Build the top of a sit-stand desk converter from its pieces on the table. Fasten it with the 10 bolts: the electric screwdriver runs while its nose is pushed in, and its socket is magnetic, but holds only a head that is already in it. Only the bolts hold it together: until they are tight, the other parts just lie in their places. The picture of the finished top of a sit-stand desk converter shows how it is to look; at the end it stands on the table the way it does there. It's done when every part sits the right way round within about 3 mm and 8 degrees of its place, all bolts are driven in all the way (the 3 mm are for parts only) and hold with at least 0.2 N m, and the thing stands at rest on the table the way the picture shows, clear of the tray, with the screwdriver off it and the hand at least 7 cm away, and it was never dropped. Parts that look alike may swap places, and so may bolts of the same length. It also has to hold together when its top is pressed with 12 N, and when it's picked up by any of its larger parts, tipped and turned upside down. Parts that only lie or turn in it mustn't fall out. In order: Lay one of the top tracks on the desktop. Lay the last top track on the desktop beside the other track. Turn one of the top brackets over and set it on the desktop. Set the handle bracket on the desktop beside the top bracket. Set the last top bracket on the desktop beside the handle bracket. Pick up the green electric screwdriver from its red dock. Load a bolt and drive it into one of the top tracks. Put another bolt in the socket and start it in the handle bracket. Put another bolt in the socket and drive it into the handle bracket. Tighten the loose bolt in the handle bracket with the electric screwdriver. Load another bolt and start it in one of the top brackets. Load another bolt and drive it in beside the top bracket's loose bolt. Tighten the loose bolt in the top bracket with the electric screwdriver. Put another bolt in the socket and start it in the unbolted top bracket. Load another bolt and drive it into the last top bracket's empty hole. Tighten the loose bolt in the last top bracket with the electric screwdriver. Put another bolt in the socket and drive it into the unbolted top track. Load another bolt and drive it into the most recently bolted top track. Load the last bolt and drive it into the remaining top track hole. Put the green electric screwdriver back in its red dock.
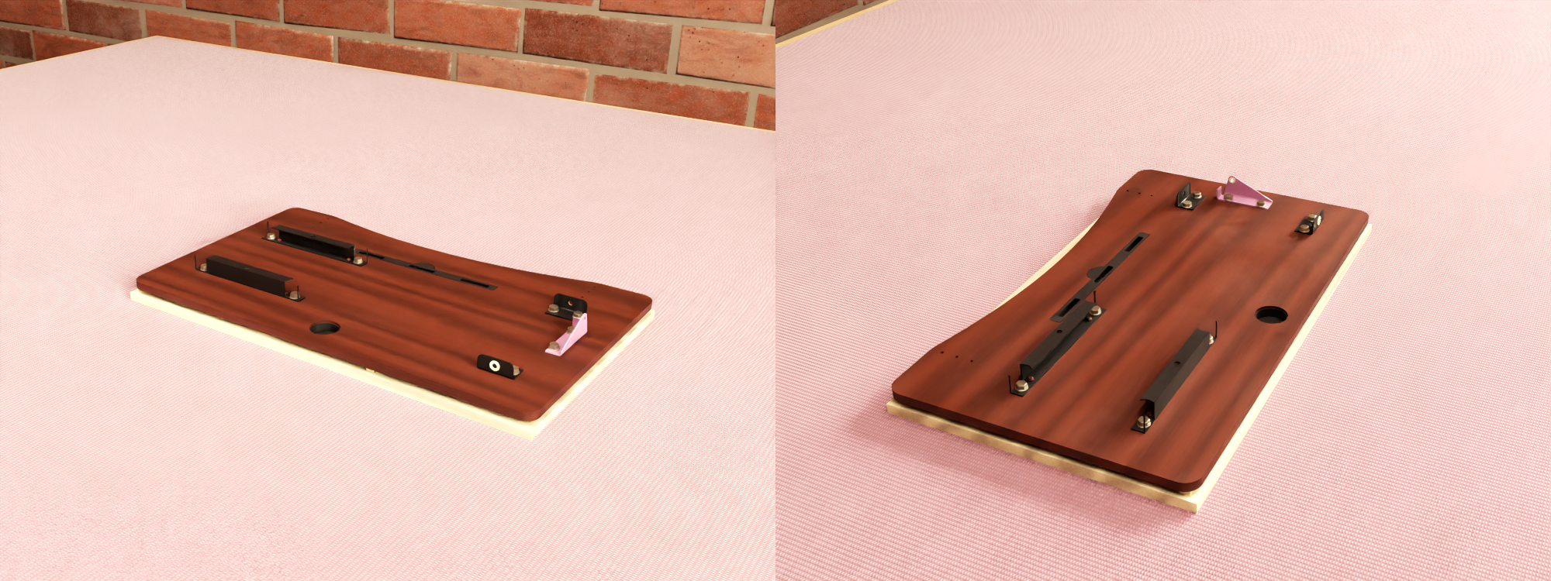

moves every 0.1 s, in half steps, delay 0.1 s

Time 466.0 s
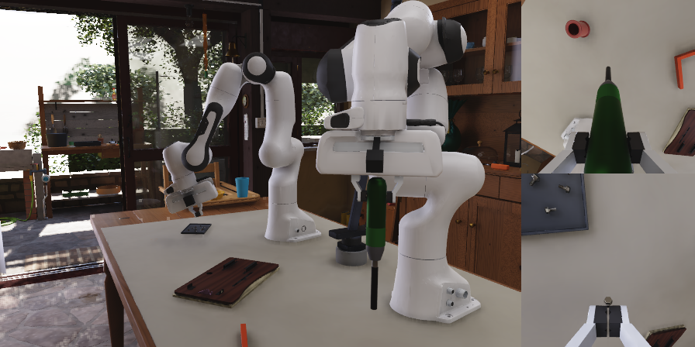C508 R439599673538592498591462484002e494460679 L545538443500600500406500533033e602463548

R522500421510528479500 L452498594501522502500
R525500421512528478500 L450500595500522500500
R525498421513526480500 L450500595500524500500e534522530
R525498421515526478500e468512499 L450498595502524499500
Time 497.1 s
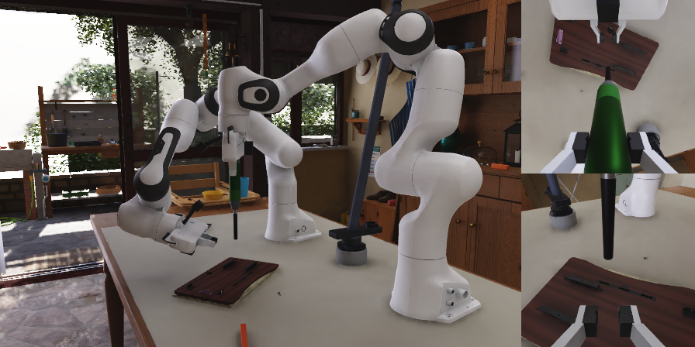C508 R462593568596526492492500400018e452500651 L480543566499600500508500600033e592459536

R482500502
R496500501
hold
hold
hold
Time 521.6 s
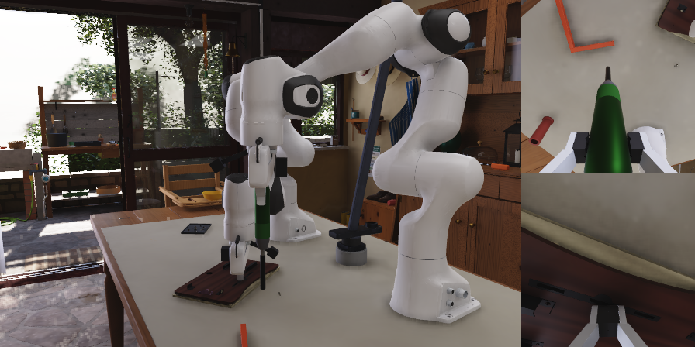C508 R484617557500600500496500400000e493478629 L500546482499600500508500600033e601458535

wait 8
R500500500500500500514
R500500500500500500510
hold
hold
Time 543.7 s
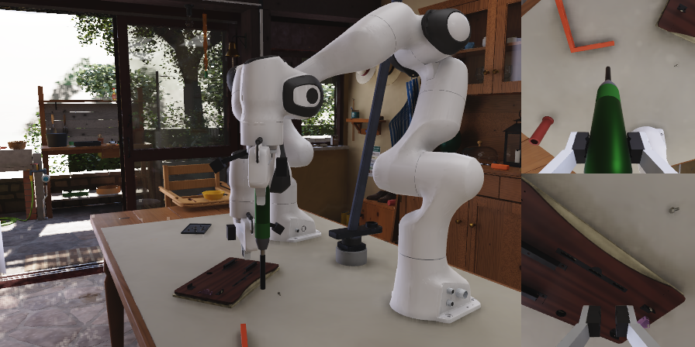C508 R489601553500600500527500404013e497471637 L500546482499600500508500600033e601458535

R519506485500464500500
R519506485500464500500
R517504486500466500495
R517504486500466500500
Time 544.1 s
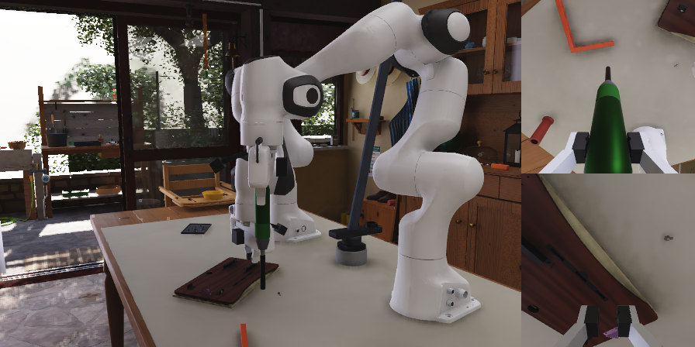C508 R493602551500600500550500413016e496472636 L500546482499600500508500600033e601458535

R517504486499464498500
R517506486499464498500
R516506487500466500500
R519504485500466500500
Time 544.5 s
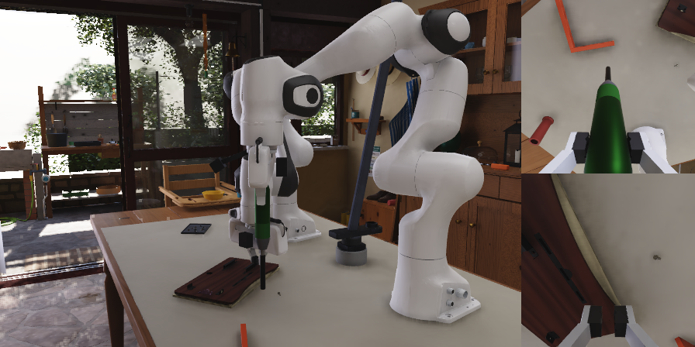C508 R497603548500600500573500432010e494475633 L500546482499600500508500600033e601458535

R519504485500464500500
R518504488500464500500
R517504486500466500500
R519504485500466500500
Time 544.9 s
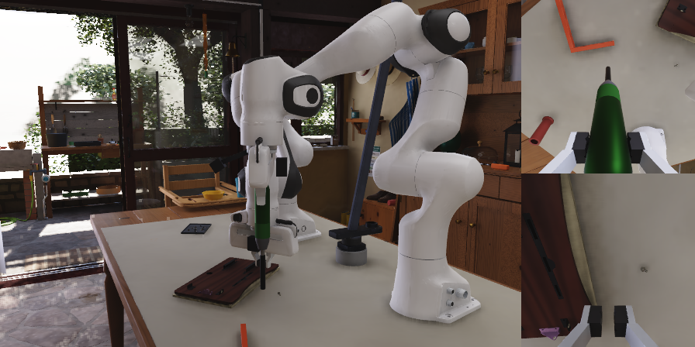C508 R500604545500600500587500451010e493476632 L500546482499600500508500600033e601458535

R517506486500464500500
R517504486500464500500
R517506486499466498500
R517506486499466498500
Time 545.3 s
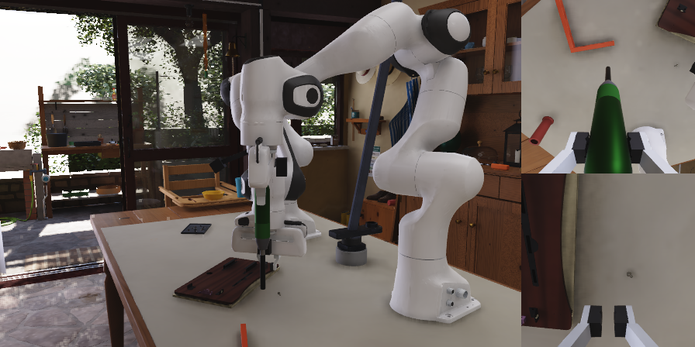C508 R504605542500600500598500480010e492479629 L500546482499600500508500600033e601458535

R516508487500464500500
R518510488498464501500
R518512488500466500500
R517512489500466500500
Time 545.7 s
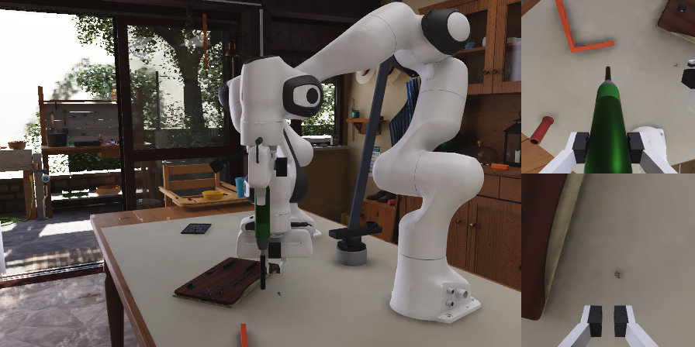C508 R507606539500600500600500503010e491481627 L500546482499600500508500600033e601458535

R514514488500466500500
R515524490500466500500
R512532490500472500500
R508540494499484498500
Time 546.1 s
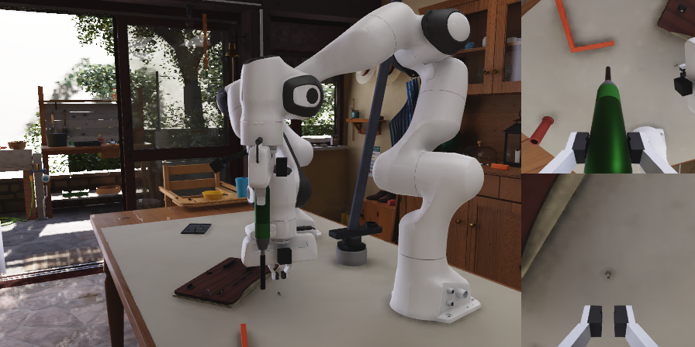C508 R511611536500600500595500532010e489487623 L500546482499600500508500600033e601458535

R502538499497494499500e489528483
R498524501
hold
R502500499500500500500
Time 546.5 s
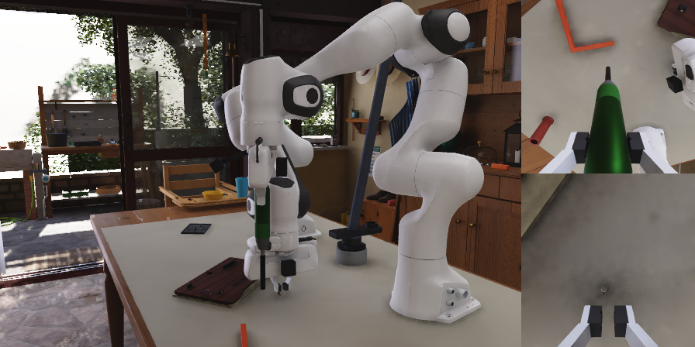C508 R512617536500600500593500537010e487491620 L500546482499600500508500600033e601458535

hold
hold
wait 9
R497502499
R494508502
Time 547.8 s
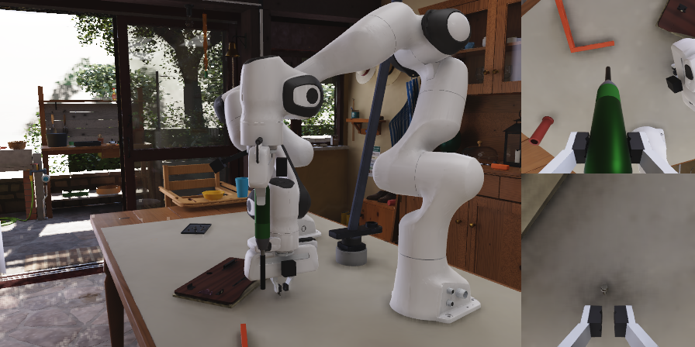C508 R512617536500600500593500537010e487491620 L500546482499600500508500600033e601458535

R492512503
R497510502
R500506500
hold
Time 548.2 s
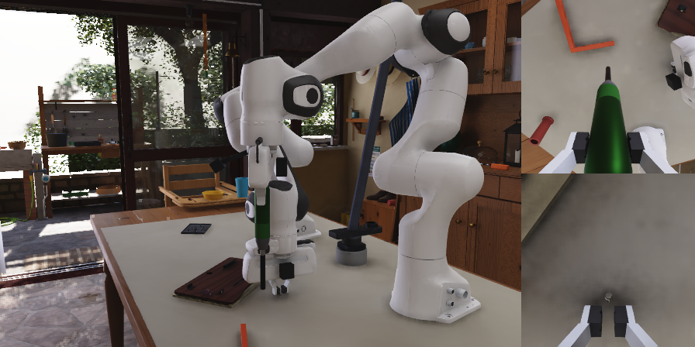C508 R511619536500600500593500537010e487492620 L500546482499600500508500600033e601458535

R499504498
R499504498
R500506500
R500504500
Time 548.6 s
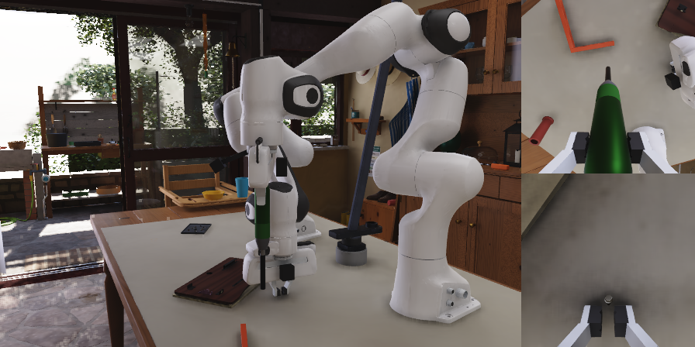C508 R511620536500600500593500537010e487492619 L500546482499600500508500600033e601458535

R500504500
R500504500
R500504500
hold
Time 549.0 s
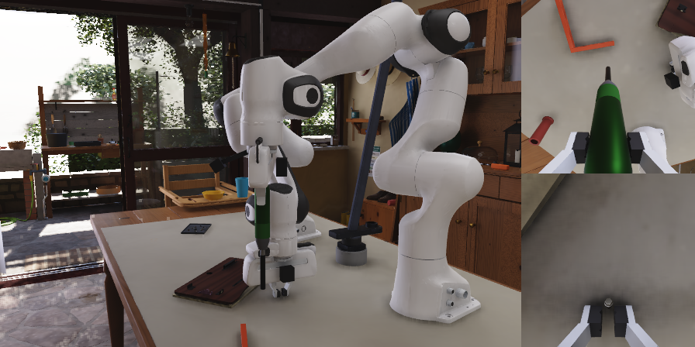C508 R511621536500600500593500537010e487493619 L500546482499600500508500600033e601458535

hold
hold
hold
hold
hold
hold
hold
hold
hold
R500502500
R500504500
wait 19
R500500500
R500498500
hold
hold
R500498500
hold
hold
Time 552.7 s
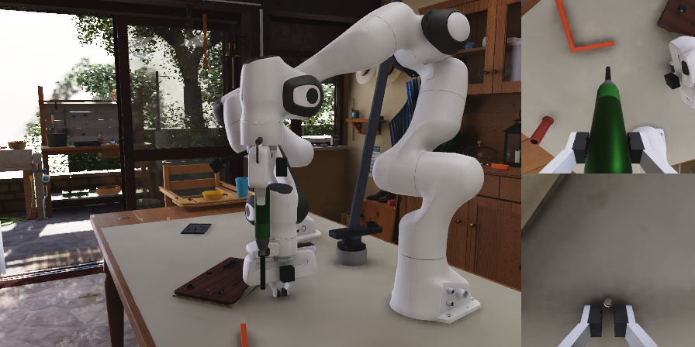C508 R511621536500600500593500537010e487493619 L500546482499600500508500600033e601458535

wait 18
R500502500
hold
hold
hold
hold
hold
hold
hold
hold
hold
hold
hold
hold
R500500500500500500490
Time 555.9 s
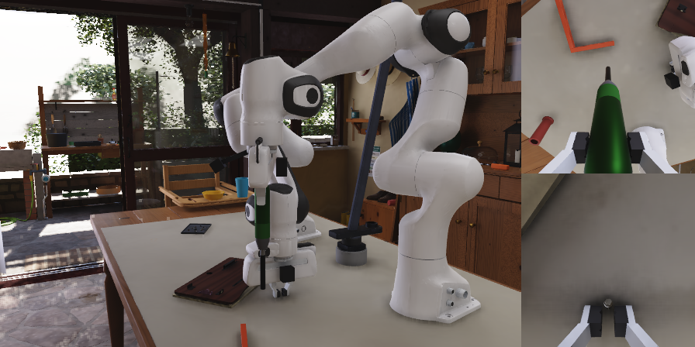C508 R511621536500600500593500537010e487493619 L500546482499600500508500600033e601458535

hold
hold
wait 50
R500498500
R498478501
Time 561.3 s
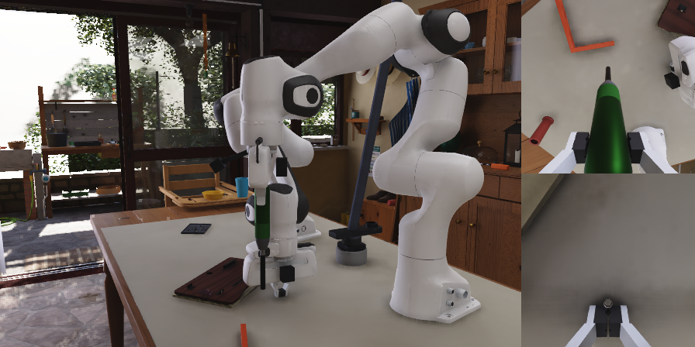C508 R511621536500600500593500537002e487493619 L500546482499600500508500600033e601458535

R497452499500502500500
R496430501499506496500
R496424505502512492500
R487440509501520487500
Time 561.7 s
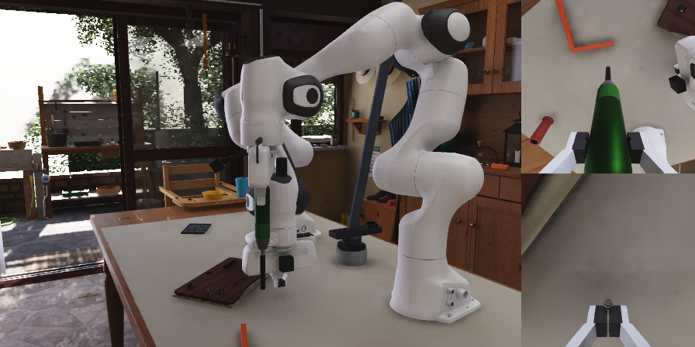C508 R510610536502600499594499534002e487485626 L500546482499600500508500600033e601458535

R484466513502528482500
R481484515502532477500
R483484514502530477500
R481486515505530478500
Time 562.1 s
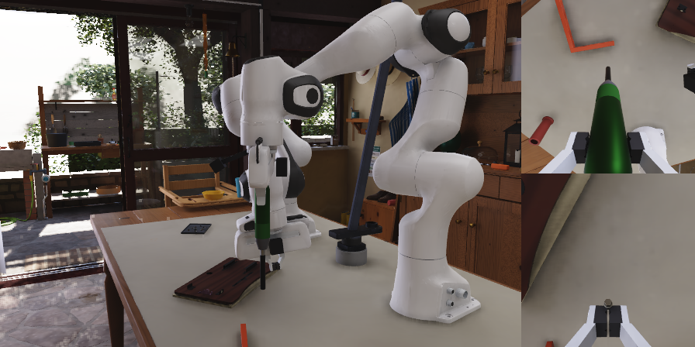C508 R507603539515599498598486514002e482482632 L500546482499600500508500600033e601458535

R483488514506530480500
R481490515507530478500
R480490518507530478500
R479494519510530479500
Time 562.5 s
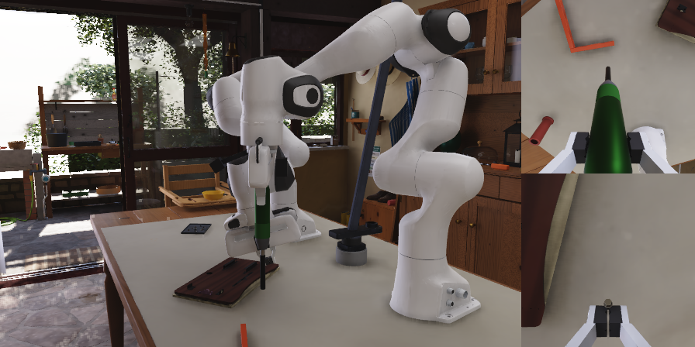C508 R504600542528596497596472494002e478482636 L500546482499600500508500600033e601458535

R480496518510528479500
R478496517510528479500
R478498517512528478500
R478498517513526477500e465516523
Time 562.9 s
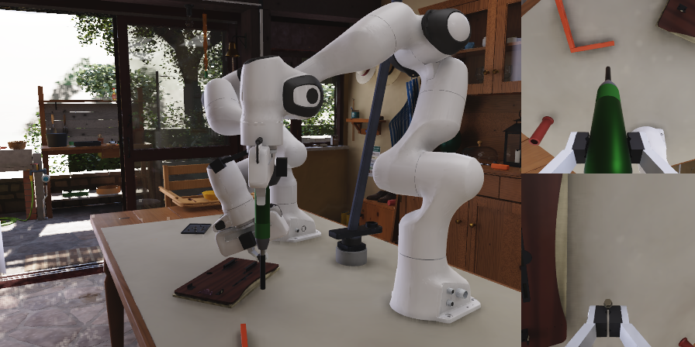C508 R498599546543590496585458468002e471483642 L500546482499600500508500600033e601458535

R478500517515526478500
R478498517515526478500
R480500518516524477500 L498496501
R475498517516524477500 L497486517
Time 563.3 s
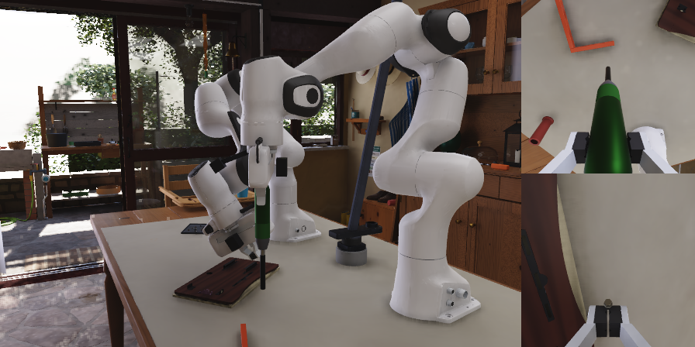C508 R495599549555583496571451450002e466485646 L500546482499600500508500600033e601458535

R476500518517524479500 L493474536
R478498517519524478500 L485474565
R479498516519522478500 L481486587e515508523
R478498517521522477500 L478492601
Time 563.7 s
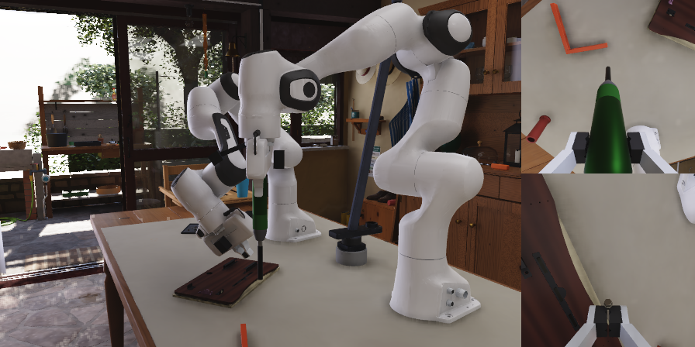C508 R489598553568573495549449430002e461488650 L498543492499600500508500600033e604460539

R478498517521520477500 L480492600
R476498518522520478500 L480492600
R478498517522518478500 L478492601
R478500517523516477500 L479492603e501502509
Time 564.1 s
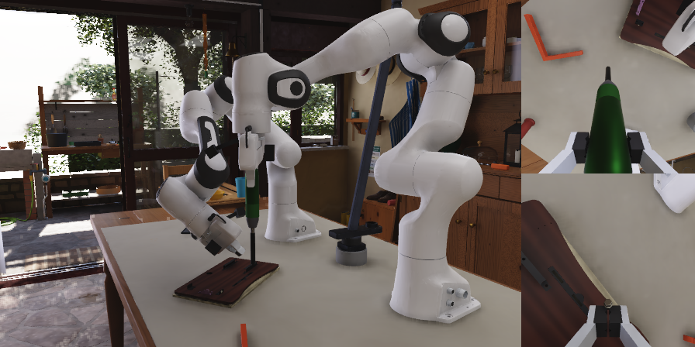C508 R485598557577563494531453417002e458491652 L494541511499600500508500600033e606460541

R478498517523516477500 L479492603
R478498517525516476500 L478492601
R478496517525516476500 L475492600
R479496519525514476500 L475490600
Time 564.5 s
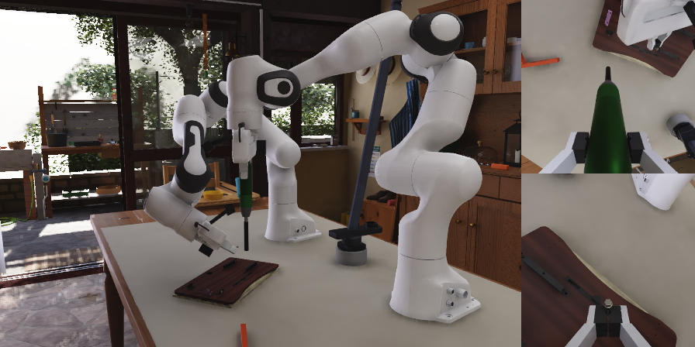C508 R480597560586551493513466407002e455494653 L489540533500600500508500600033e605461542

R478494517526512478500 L476490602e474498498
R477494515526512478500 L477492599
R478494517526510478500 L480494593
R495498515525508479500 L484502570
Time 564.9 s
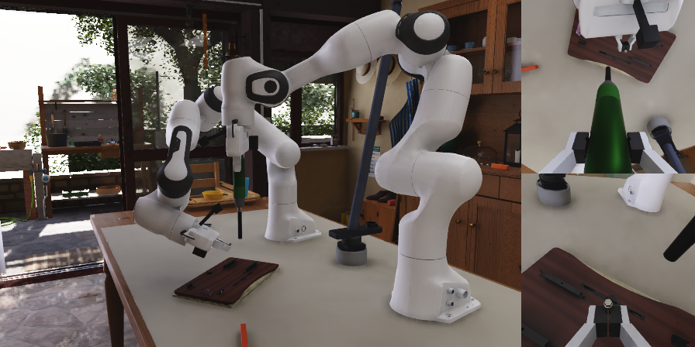C508 R475596564593535492497487401002e451499655 L483538557500600500508500600033e598460540

R518504510520506482500 L489510545
R535510503511504488500e493512500 L493510519
R539510501 L499504506
R526506500
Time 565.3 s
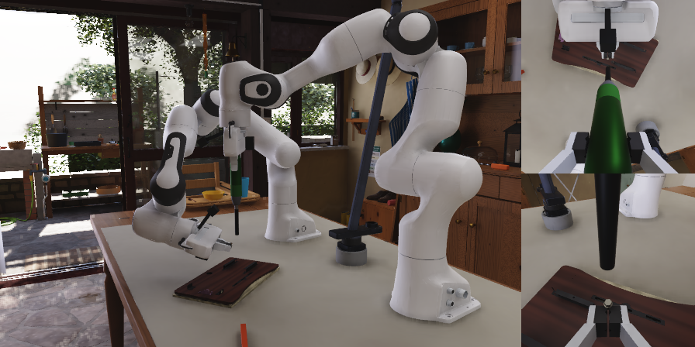C508 R479597566596526492492500400002e450502655 L481540566499600500508500600033e594459538

hold
R500500500
hold
hold
hold
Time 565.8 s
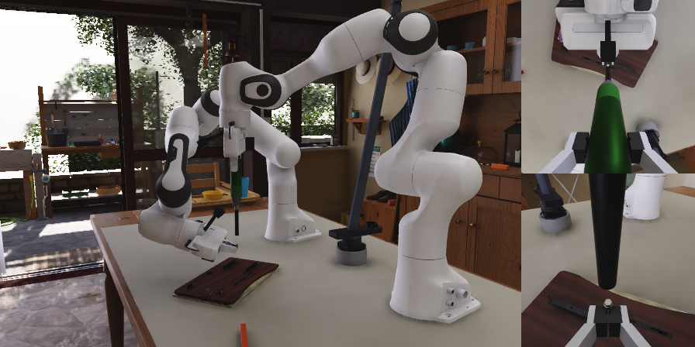C508 R481597566596526492492499400002e450501654 L481540566499600500508500600033e595459538

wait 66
R500496500
R500488500
R498482501
R498478501
R498482501
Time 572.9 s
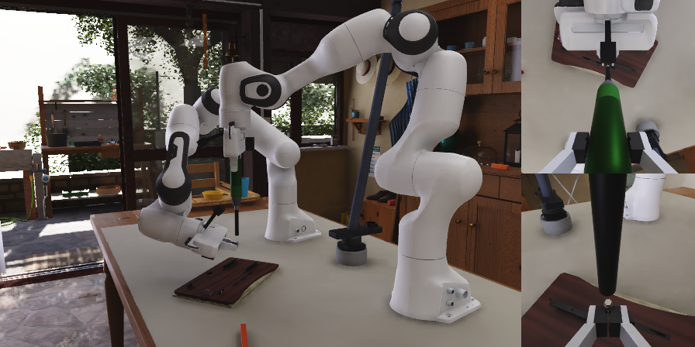C508 R481595566596526492492499400002e451500655 L481540566499600500508500600033e595459538

hold
R500498500
hold
hold
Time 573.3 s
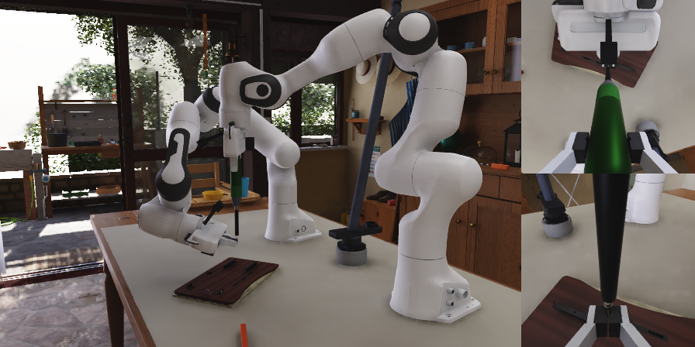C508 R481593566596526492492499400002e451498656 L481540566499600500508500600033e595459538

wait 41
L500500500
L500502500
L500504500
hold
hold
